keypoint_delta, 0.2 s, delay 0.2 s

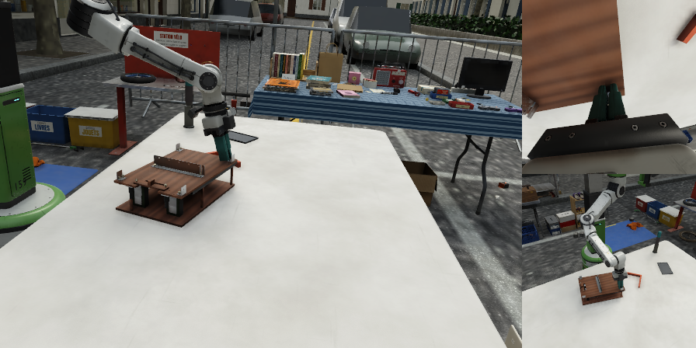R -76 410 1182, 25 97 -6, 38 -4 93, 8. Base. Camera 1266, 2 36 93, 100 -7 0

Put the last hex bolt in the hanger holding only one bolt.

R500500500495500488505499512 B500500500
